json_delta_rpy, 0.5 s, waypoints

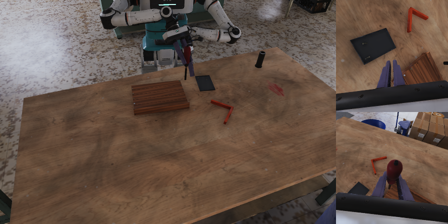R 552 68 1021, 62 36 -70, 50 -87 -1, 29. L 414 130 833, 50 15 -85, 85 -29 45, 8. Base. Camera 1592 -123 1693, -71 6 -70, 9 100 0

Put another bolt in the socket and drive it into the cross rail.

{"right": {"position": {"x": -0.3, "y": 0.0, "z": 0.7}, "rotation": {"roll": 0.0, "pitch": -0.1, "yaw": 0.0}, "grip": 0.01}, "left": {"position": {"x": -8.9, "y": 36.9, "z": -0.6}, "rotation": {"roll": -10.7, "pitch": 8.5, "yaw": 29.3}, "grip": 0.07}}
